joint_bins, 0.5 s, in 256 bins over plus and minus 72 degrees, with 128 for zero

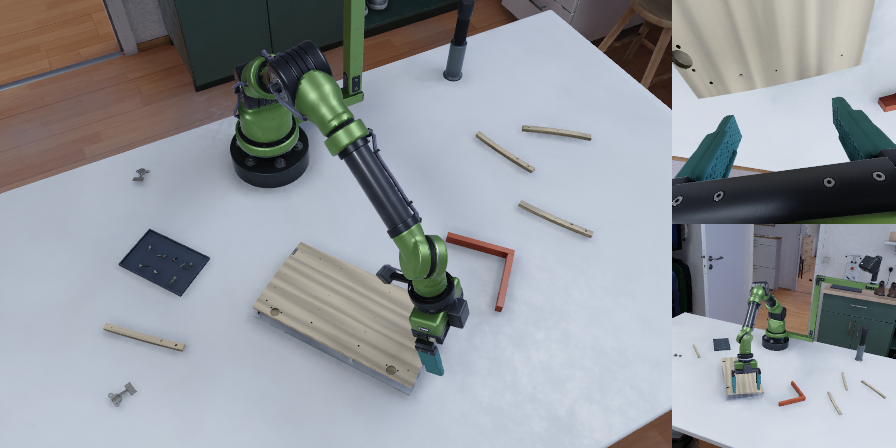R joints 5 45 15 79 -15 49 -43, 564 83 70, 25 18 -95, -60 80 0, 94. Camera 854 -260 967, -53 26 -81, 45 90 0

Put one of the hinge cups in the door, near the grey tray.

137 122 132 131 127 136 112 239
